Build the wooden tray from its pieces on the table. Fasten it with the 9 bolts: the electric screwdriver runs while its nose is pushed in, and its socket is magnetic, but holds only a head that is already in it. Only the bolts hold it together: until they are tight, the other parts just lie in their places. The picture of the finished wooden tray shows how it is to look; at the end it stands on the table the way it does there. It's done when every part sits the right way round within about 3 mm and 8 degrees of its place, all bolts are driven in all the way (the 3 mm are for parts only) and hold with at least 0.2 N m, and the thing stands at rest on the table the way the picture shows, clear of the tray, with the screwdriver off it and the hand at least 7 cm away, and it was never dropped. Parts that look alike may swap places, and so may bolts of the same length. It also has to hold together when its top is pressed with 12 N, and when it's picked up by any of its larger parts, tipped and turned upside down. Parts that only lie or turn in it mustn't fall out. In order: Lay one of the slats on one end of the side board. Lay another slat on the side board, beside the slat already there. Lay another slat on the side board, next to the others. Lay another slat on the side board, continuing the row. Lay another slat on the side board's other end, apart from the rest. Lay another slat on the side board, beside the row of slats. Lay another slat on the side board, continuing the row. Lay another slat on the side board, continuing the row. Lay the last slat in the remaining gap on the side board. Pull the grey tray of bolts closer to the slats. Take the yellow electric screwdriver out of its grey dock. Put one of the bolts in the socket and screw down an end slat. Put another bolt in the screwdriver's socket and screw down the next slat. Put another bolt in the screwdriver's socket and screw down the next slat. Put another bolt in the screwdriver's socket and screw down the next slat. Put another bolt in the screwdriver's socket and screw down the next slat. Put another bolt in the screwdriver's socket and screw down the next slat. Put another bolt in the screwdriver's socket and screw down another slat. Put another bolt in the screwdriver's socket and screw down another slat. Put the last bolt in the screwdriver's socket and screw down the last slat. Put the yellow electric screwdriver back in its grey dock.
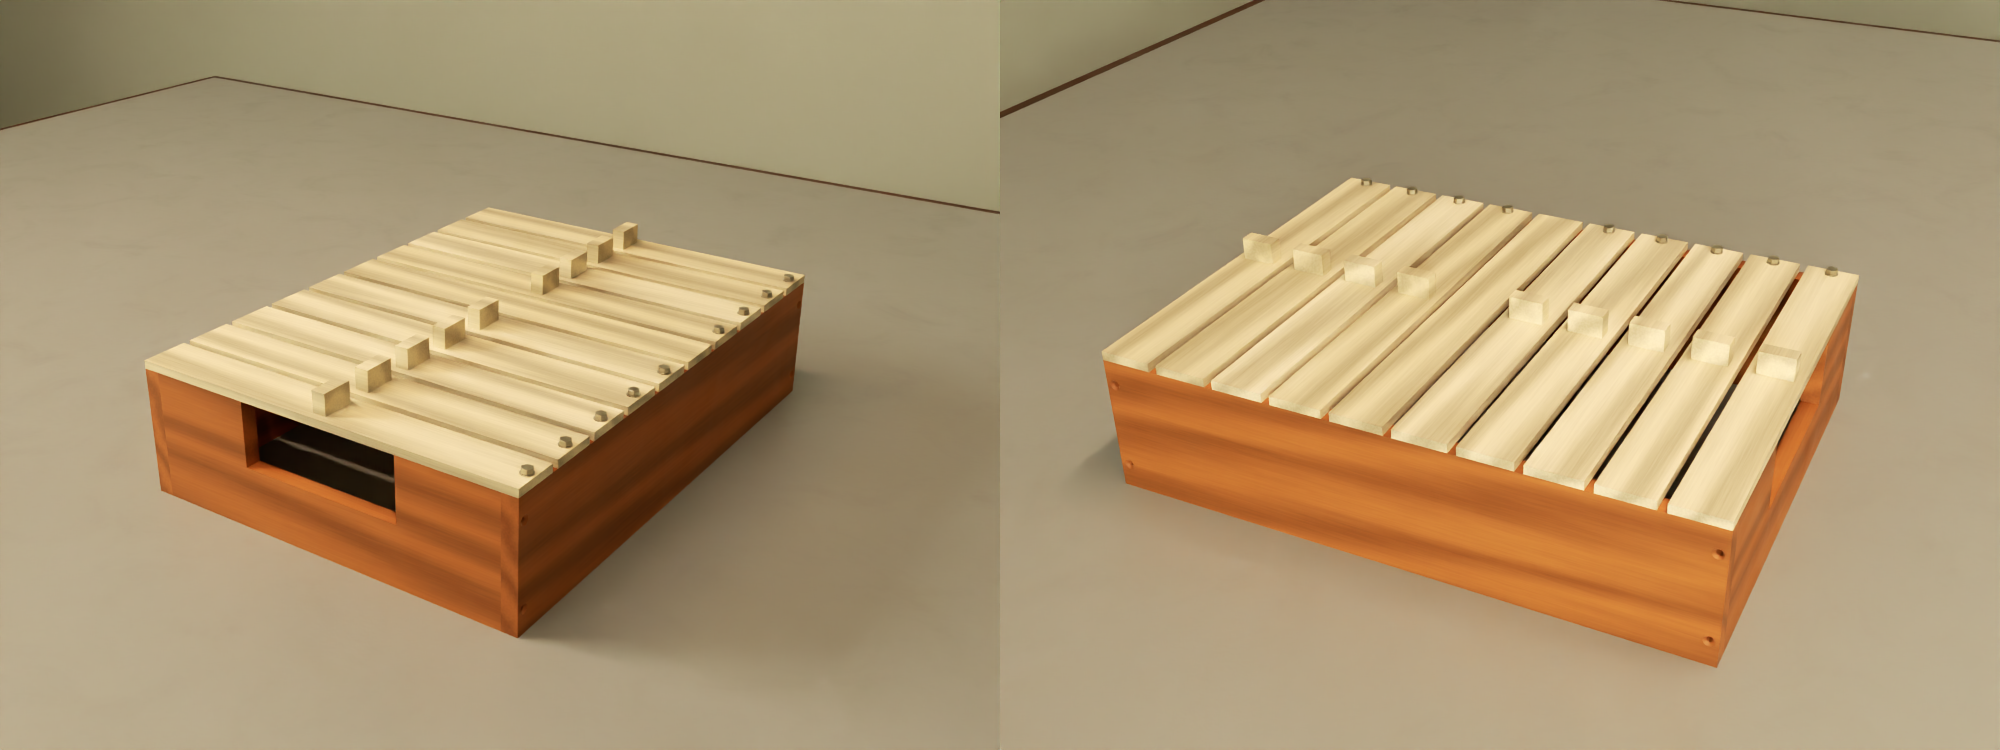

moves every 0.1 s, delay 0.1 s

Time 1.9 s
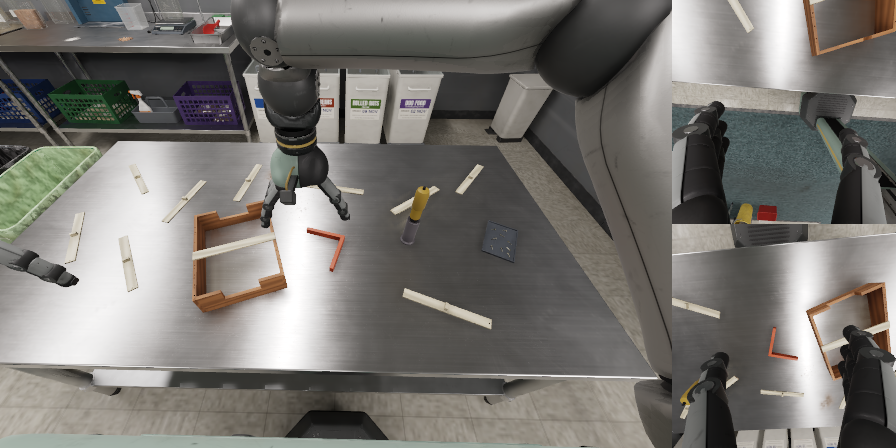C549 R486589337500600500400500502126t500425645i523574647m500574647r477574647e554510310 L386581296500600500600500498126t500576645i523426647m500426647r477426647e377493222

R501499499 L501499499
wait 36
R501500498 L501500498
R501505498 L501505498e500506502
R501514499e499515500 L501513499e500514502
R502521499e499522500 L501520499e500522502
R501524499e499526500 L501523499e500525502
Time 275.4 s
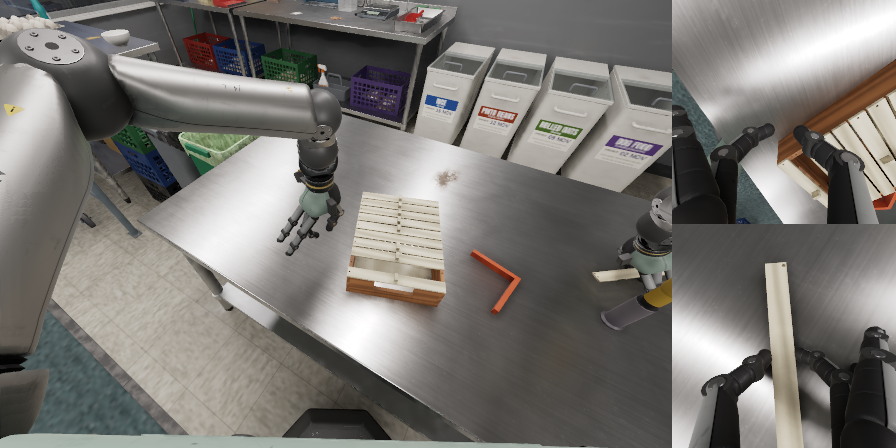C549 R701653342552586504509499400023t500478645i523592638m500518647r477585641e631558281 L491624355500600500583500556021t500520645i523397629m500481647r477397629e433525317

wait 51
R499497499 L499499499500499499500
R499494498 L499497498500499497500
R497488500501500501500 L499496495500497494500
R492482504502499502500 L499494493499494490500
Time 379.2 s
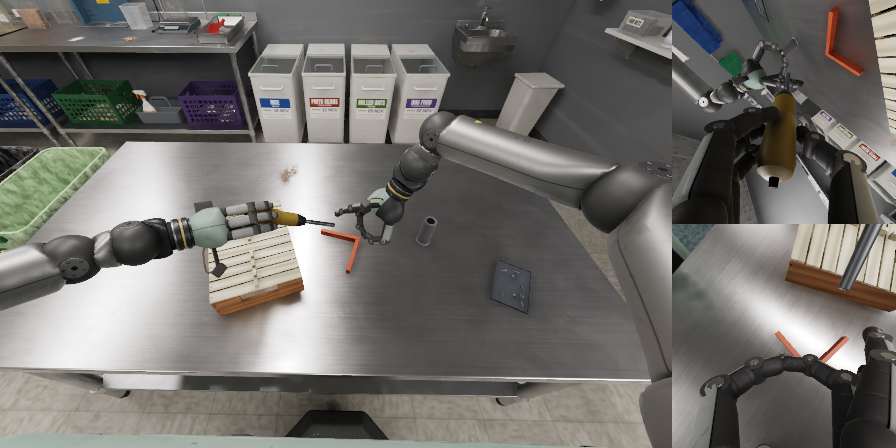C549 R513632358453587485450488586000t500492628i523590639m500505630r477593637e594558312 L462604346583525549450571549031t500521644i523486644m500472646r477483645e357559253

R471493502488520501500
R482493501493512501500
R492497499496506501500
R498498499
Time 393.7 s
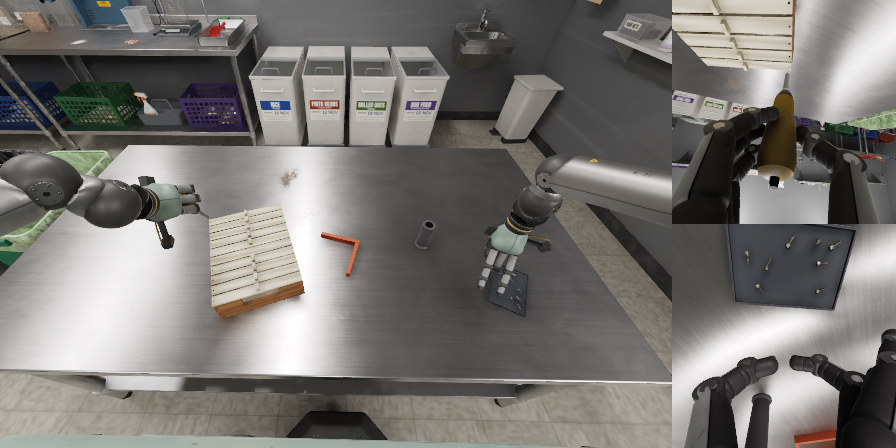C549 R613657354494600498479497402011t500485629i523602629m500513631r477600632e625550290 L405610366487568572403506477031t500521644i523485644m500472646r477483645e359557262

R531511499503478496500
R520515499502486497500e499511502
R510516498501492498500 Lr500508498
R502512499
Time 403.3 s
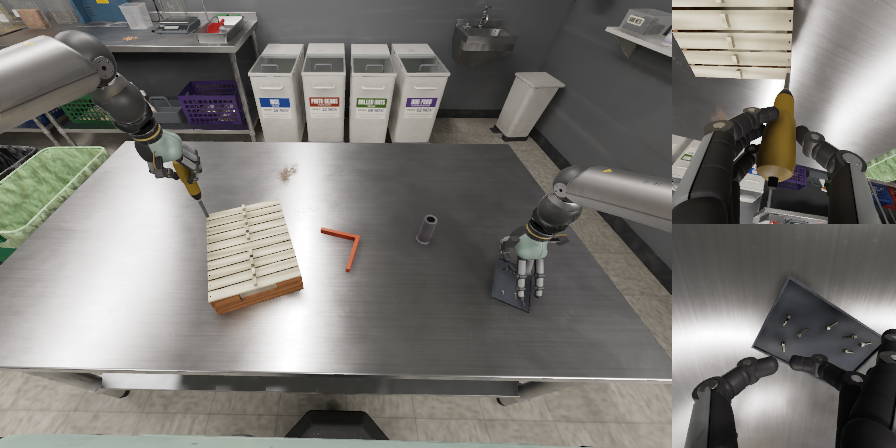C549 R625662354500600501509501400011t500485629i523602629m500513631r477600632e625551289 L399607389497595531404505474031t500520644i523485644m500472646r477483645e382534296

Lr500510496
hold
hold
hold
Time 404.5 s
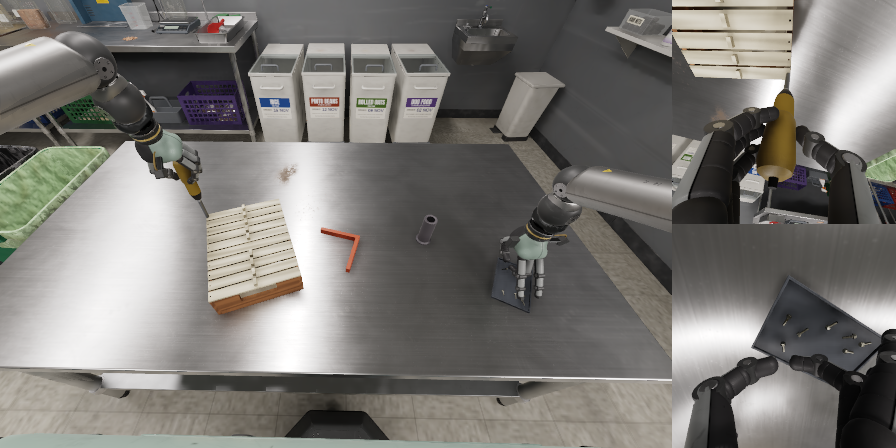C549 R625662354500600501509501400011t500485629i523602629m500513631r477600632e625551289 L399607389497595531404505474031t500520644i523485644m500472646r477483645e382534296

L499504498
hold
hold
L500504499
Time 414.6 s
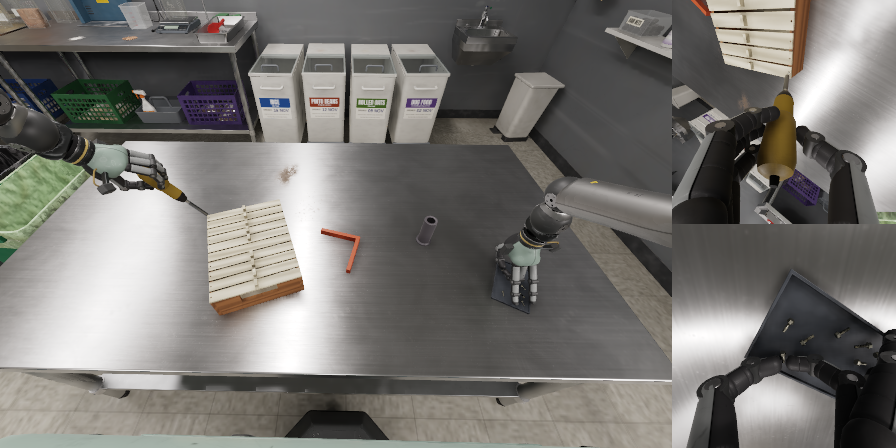C549 R625669354500600500511500401001t500489629i523603629m500508631r477600632e624557290 L381609384536584541415548478031t500521644i523486644m500472646r477483645e368544279

Rt500504500m500496500 L512490493502502498500
Rt500504500 L521490488503504497500
Rt500501499m500497498r500502498 L530492482505506495500
Rt500502497i500494505m500493495r500499500 L538494478507508493500
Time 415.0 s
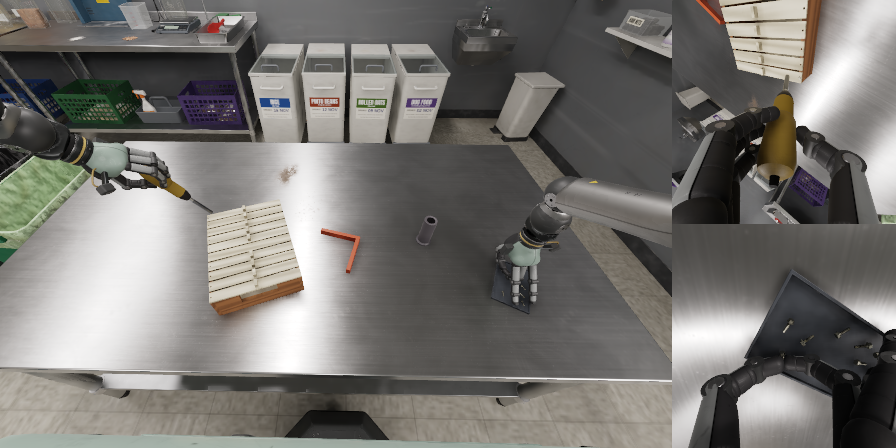C549 R625669354500600500511500401000t500492630i523603629m500506631r477600632e624557290 L389606379542580543416553485031t500521644i523486644m500472646r477483645e364545273

R500499498m500492495r500497503 L542494476508508493500
R500497499t500505497i500494505m500491495r500495504 L544494476509509493500
R501496499i500494505r500495504 L544496476509509493500
R501494499t500506497i500494505m500491495r500495504 L544497476509509492500
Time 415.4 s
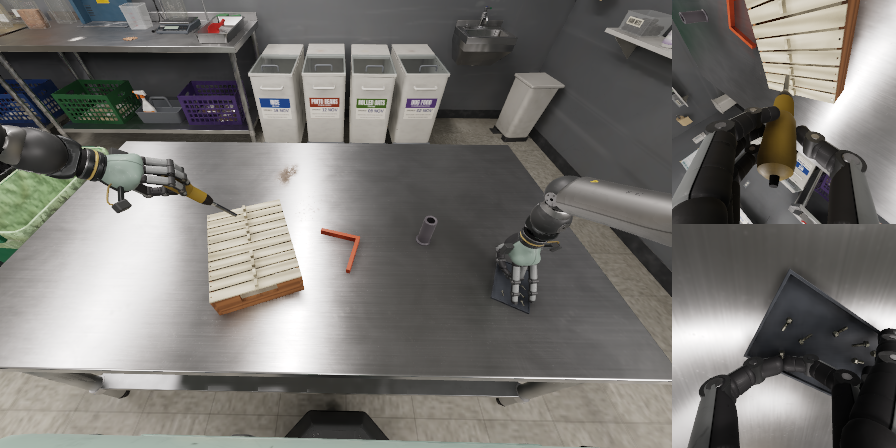C549 R625668354500600500511500401000t500491629i523599632m500505631r477595636e624556290 L408604370555570546421561502031t500521644i523486644m500472646r477483645e359549261

R500493499i500494505r500495504 L545497476510508492500m500528489
R496492500500502501500i500493505 L545497475510508492500
R490489500500507501500i500493504r500497502 L544497475510508492500
R482486501499513502500i500493504 L544497475511508492500
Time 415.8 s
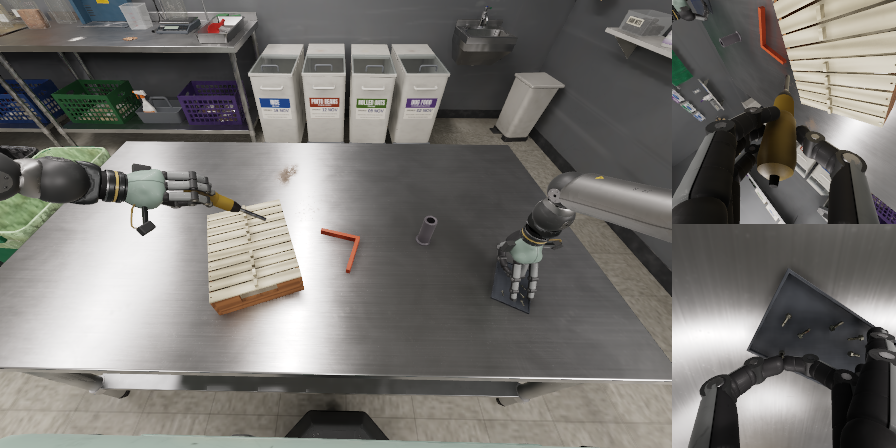C549 R623665354499600500506500400000t500491629i523590639m500505631r477590639e625555289 L427603360567556548429568520031t500521644i523487644m500472646r477483645e356552252

R472486500498520503500i500493504 L544498475511507493500
R463486500498526504500i500493504r500498501 L543498476510507493500
R458486500497529505500t500504498i500493504m500493496 L544498476510507493500
R456486501496531506500t500503498i500498501m500495497r500501499 L542498478510506493500
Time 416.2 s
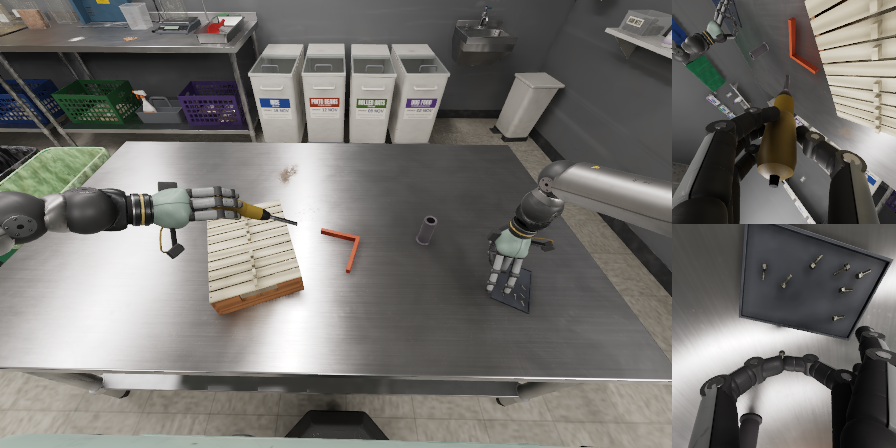C549 R608659354493600498470496405000t500492629i523582643m500505631r477587641e625554290 L446602350577542548439569538031t500521644i523487644m500472646r477483645e356553249

R455485501495532505500i500503498 L537499482508504494500
R454484501494533505500i500506497 L531501487506503495500
R455485502493532505500i500506497 L523503493504502497500e503502515
R455486502492532505500 L516505497
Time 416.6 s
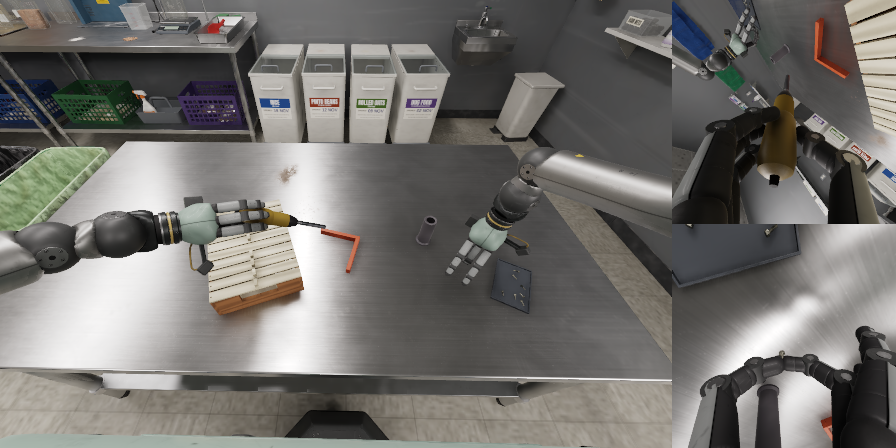C549 R588653355484599496430486430000t500492629i523587641m500505631r477589639e622556293 L460603345582532548445569547031t500521644i523487644m500472646r477483645e356555252

R453487502492533504500i500502498 L510503500
R454487501491532504500e486499513 L504503499
R454485500491531504500 L501500499t500474488e501501504
R454485500490531504500i500502499e485497513
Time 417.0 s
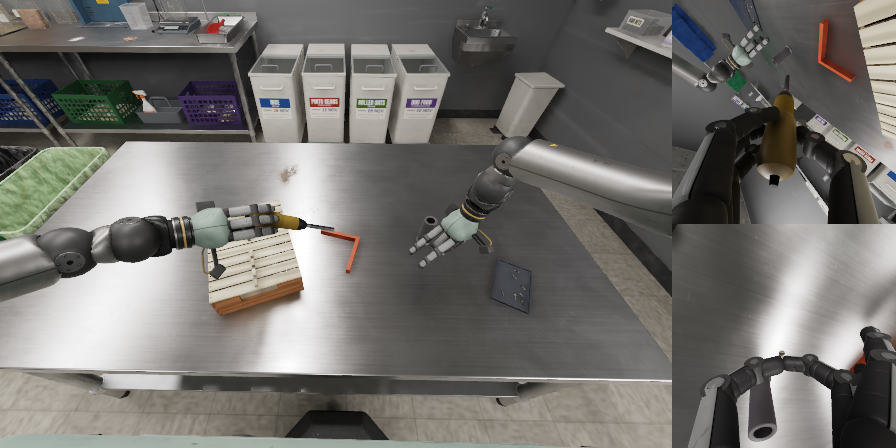C549 R568647356476597493407475472000t500492629i523588639m500505631r477589639e616555298 L463605345582532547445569547031t500521644i523487644m500472646r477483645e357556254

R455486500489531504500e484497514
R457487501489531503500 Li500504498e501499503
R455484503488531503500 L501497499
R454486502487531503500
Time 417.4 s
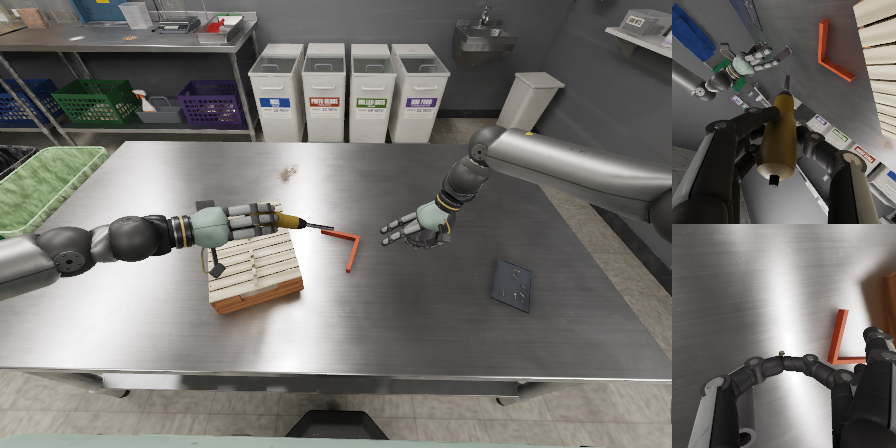C549 R548641357467594490407470521000t500492629i523590638m500505631r477589639e610555303 L463605345582532548446569547031t500521644i523487644m500472646r477483645e357556255

R454487502487531502500e479502514
R453486501486531502500
R453485501485530503500
R456486501485529502500
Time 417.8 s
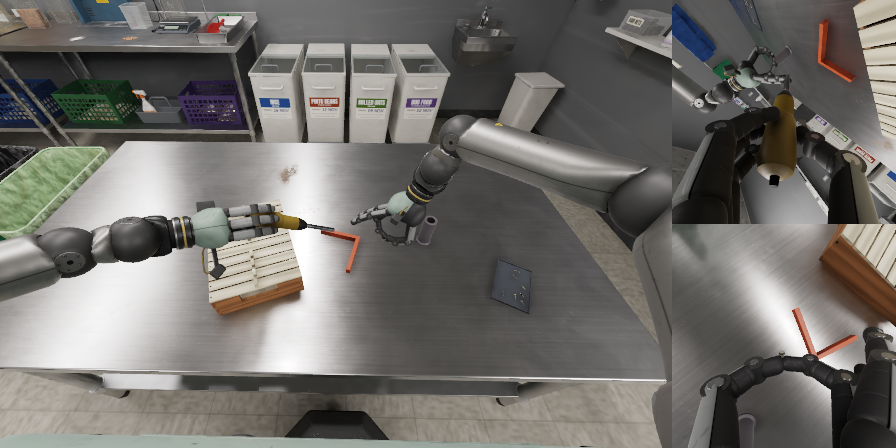C549 R527635358459590487428477565000t500492629i523590638m500505631r477589639e601557309 L463604345582532547446569547031t500521644i523487644m500472646r477483645e357556255

R458486502485528502500e477499512
R461487501485526502500
R465489500487523501500
R471491499489518501500e483503507
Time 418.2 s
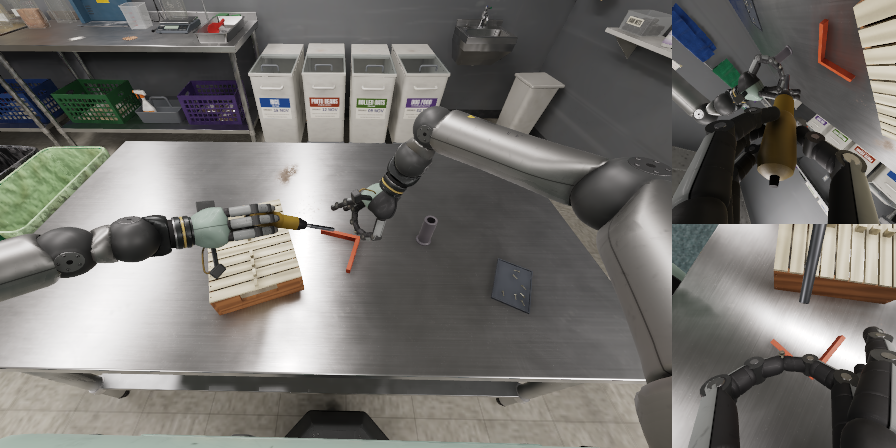C549 R510630359452586485459493591000t500492629i523590638m500505631r477589639e592558313 L463604345582532548446569547031t500521644i523487644m500472646r477483645e357556254

R482494499493512501500 Le501498503
R490496499496507501500e492501503
hold
R501501498
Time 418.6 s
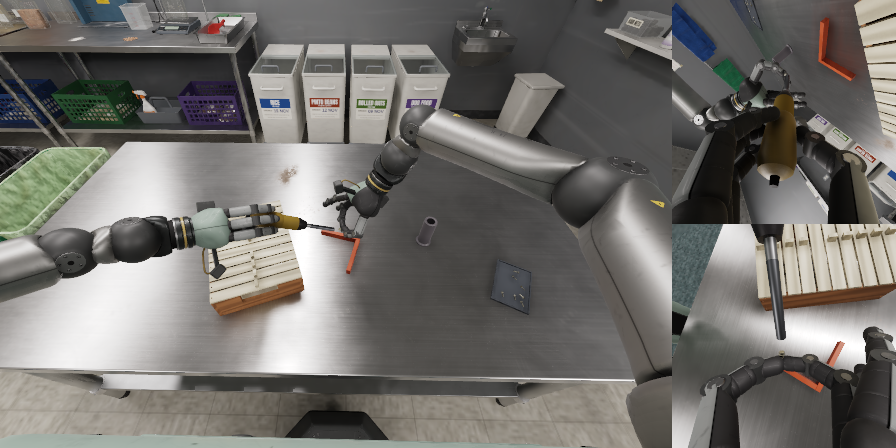C549 R504629359450585484471500596000t500492629i523590638m500505631r477589639e589558314 L463605345582532547445569547031t500521644i523487644m500472646r477483645e357556255

Lm500528490
hold
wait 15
L503498499
L506497500
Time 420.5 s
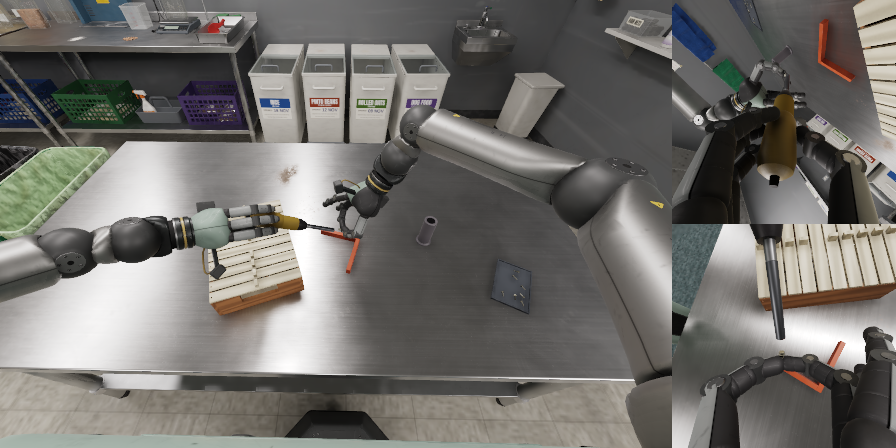C549 R504629359449585484470500596000t500492629i523590638m500505631r477589639e589558314 L463605345582532548446569547031t500521644i523487644m500472646r477483645e357556255

L508497501
L508498501
R501498499 L507500500
L506501500
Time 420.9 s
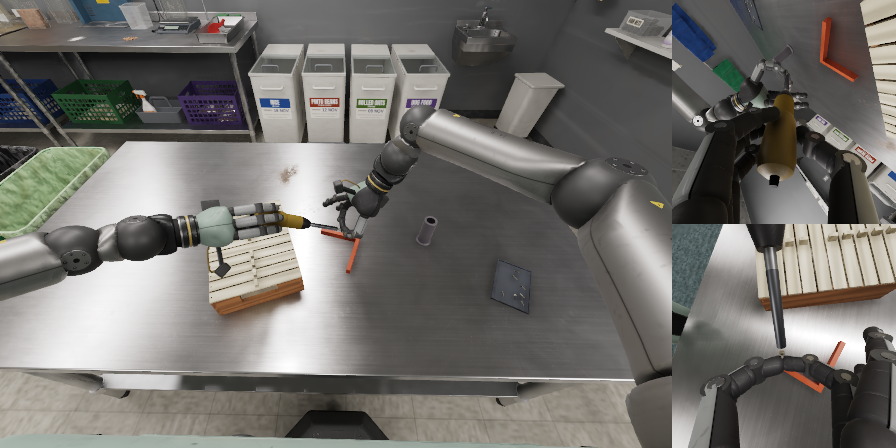C549 R504629359449585484470500596000t500492629i523590638m500505631r477589639e589558314 L466605346582532547446569547031t500521644i523487644m500472646r477483645e358556257

L505502500
L505503500
R500499498500500500500 L506503500
L507502500
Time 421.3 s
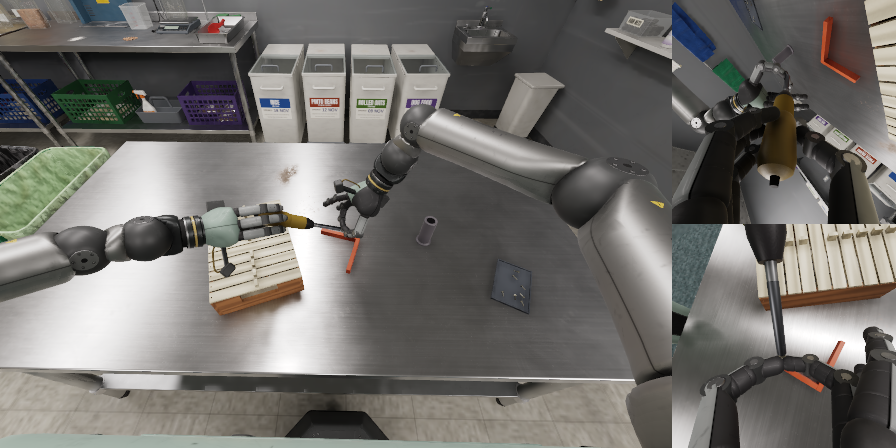C549 R504629359450585484471500596000t500492629i523590638m500505631r477589639e589558314 L467606346582532548446569547031t500521644i523486644m500472646r477483645e359557259

L507502500
L507502500
hold
hold
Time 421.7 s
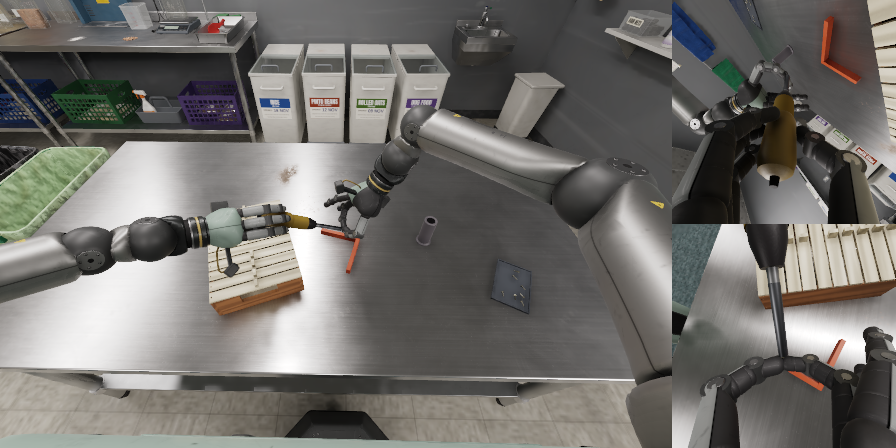C549 R505629359450585484471500596000t500491629i523590638m500505631r477589639e589558314 L469607347582532548446569547031t500520644i523487644m500472646r477483645e359558260

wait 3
Lr500511495
L501499498
L498497497
hold
hold
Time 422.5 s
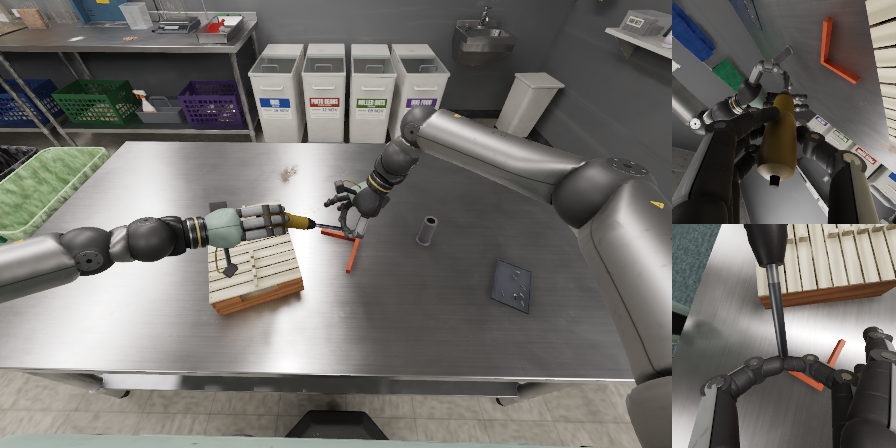C549 R504629359450585484471500596000t500491629i523590638m500505631r477589639e589558314 L467606346582532548446569547031t500521644i523486644m500472646r477483644e359557259

hold
L502499499
Lr500510496
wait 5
L502498498
L501497498
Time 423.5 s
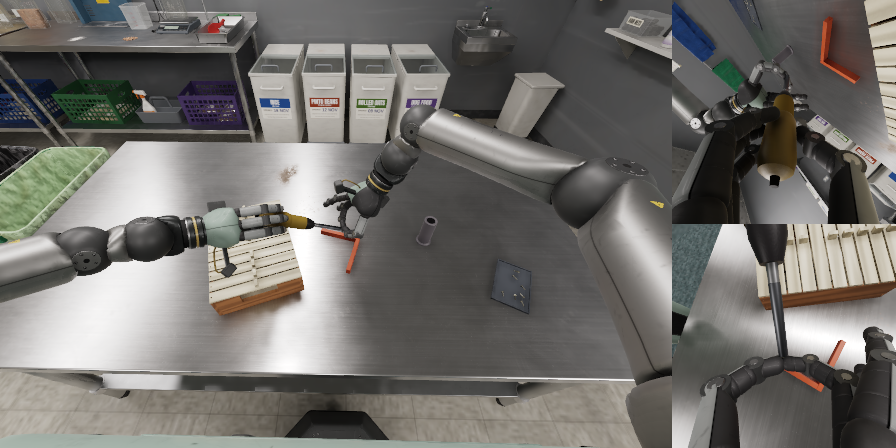C549 R504629359450585484471500596000t500491629i523590638m500505631r477589639e589558314 L467606346582532548446569547031t500521644i523486644m500472646r477483644e359557259

L499497498
L498496498
L497496498
L497495497
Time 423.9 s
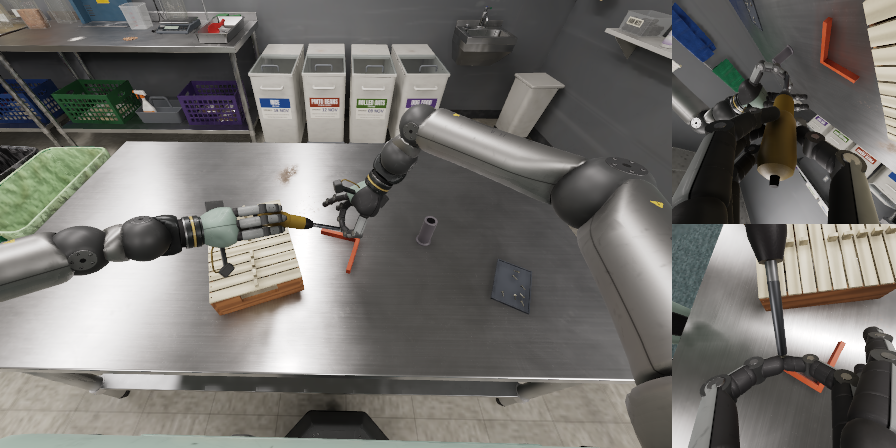C549 R504628359449585484471500596000t500491629i523590638m500505631r477589639e589558314 L466605346582532547446569547031t500521644i523486644m500472646r477483644e358557258

L496495497
L495494497
hold
R501500499
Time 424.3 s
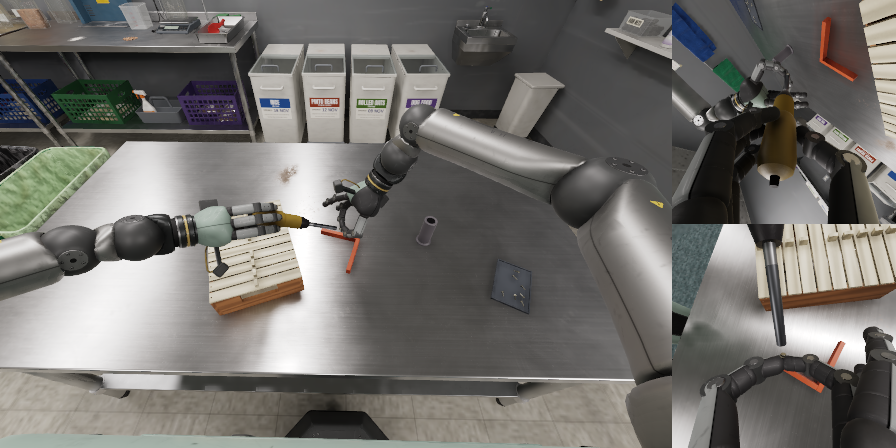C549 R504628359449585484471500596000t500491629i523590638m500505631r477589639e589558314 L464604345582532548446569547031t500521644i523486644m500472646r477483644e358556255

hold
hold
hold
hold
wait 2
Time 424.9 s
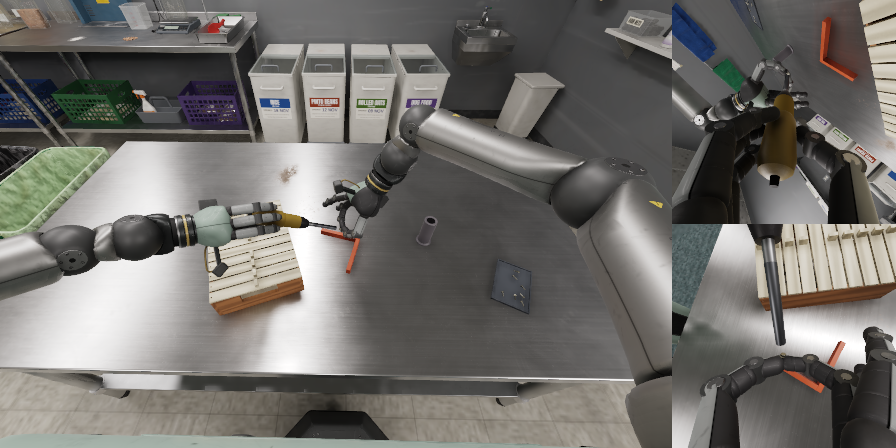C549 R504629359449585484471500596000t500491629i523590638m500505631r477589639e589558314 L464604345582532548446569547031t500520644i523486644m500472646r477483644e358556255

Li500503499
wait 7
Lt500473487
hold
hold
hold
L502500500
L503502501
L505502501
R501498498 L505501500
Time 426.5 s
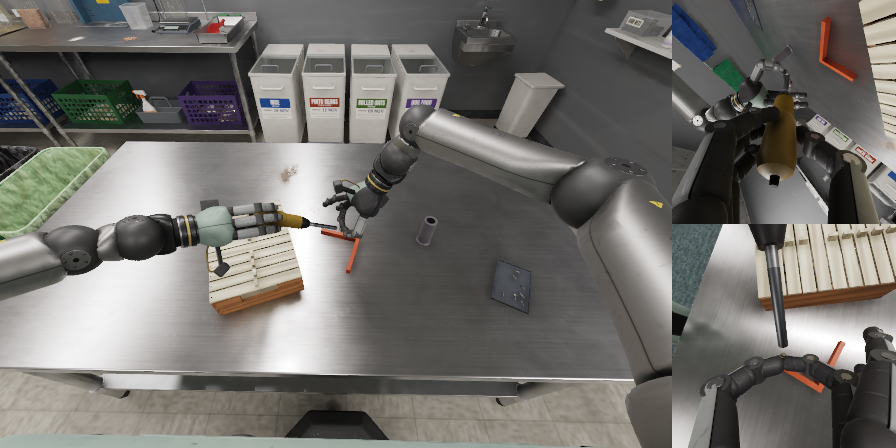C549 R504629359449585484471500596000t500491629i523590638m500505631r477589639e589558314 L465605346582532547446569547031t500520644i523486644m500472646r477483644e358557257

L505501499
L505501499
R501499499 L505501500
L505501501
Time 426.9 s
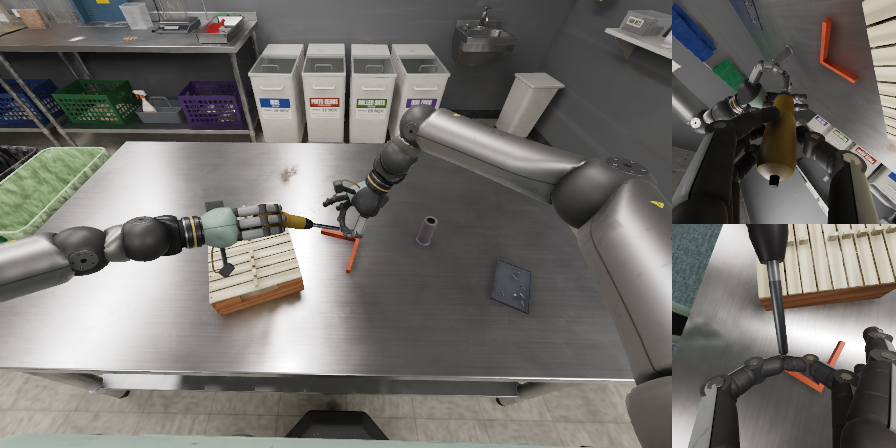C549 R504629359450585484471500596000t500491629i523590638m500505631r477589639e589558314 L467606347582532548446569547031t500520644i523486644m500472646r477483644e358557259

L506502501e503499510
L507502500
L506501500501500500500
L506502499
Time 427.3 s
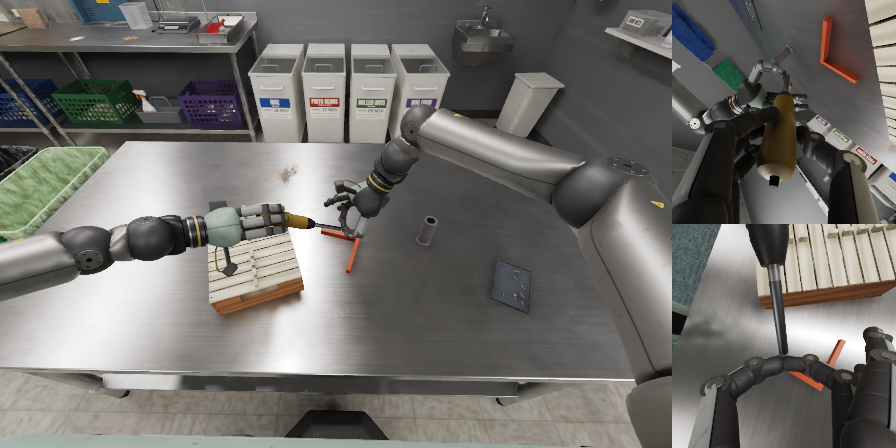C549 R505629359450585484471500596000t500491629i523590638m500505631r477589639e589558314 L468606347582532548446569548031t500520644i523486644m500472646r477483644e359557260

hold
hold
hold
hold
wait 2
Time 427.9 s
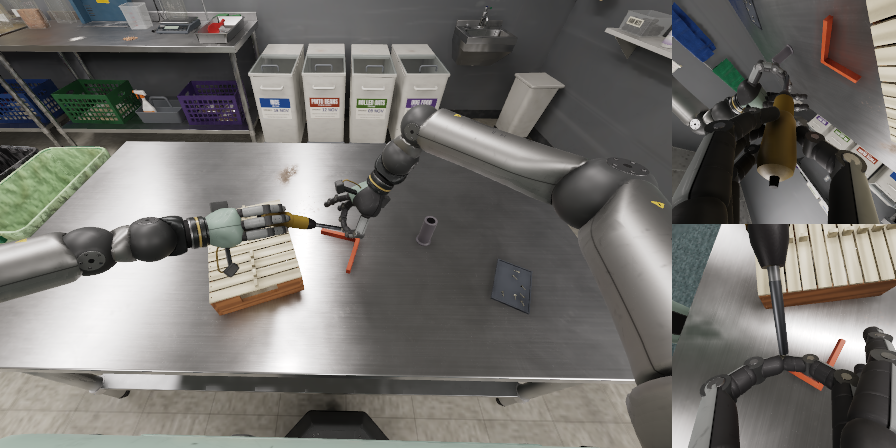C549 R505629359450585484471500596000t500491629i523590638m500505631r477589639e589558314 L468607347582531548446569548031t500520644i523486644m500472646r477483644e359557260

hold
hold
hold
L504500499
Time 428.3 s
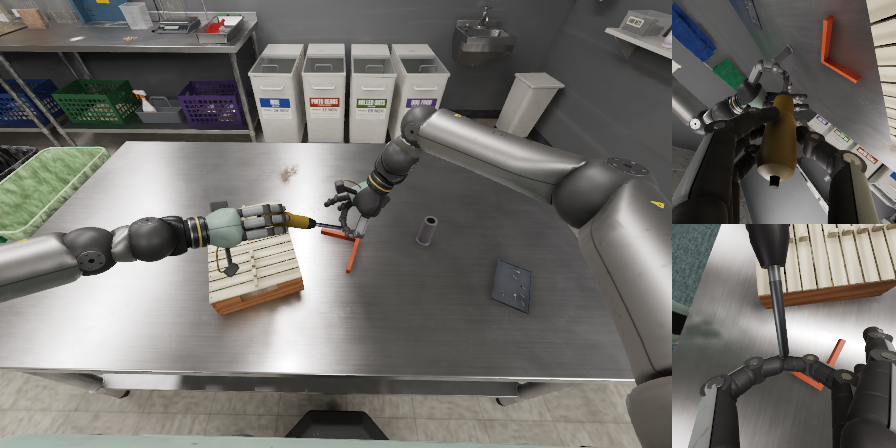C549 R505629359450585484471500596000t500491629i523590638m500505631r477589639e589558314 L468607347582531548446569548031t500520644i523486644m500472646r477483644e359557260

L502499498
L499498497
hold
Rm500495498 L502499499
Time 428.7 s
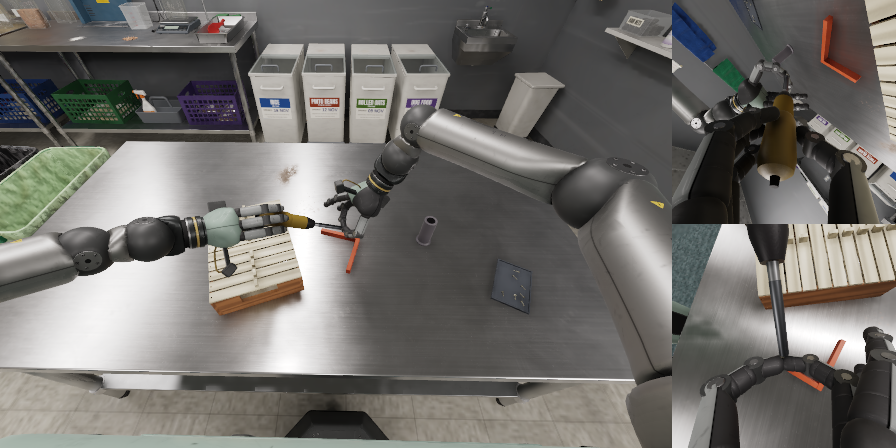C549 R505629359450585484471500596000t500491629i523590638m500505631r477589639e589558314 L467606347582531548446569548031t500520644i523486644m500472646r477483644e359557259

hold
hold
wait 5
L501499498
L500498498
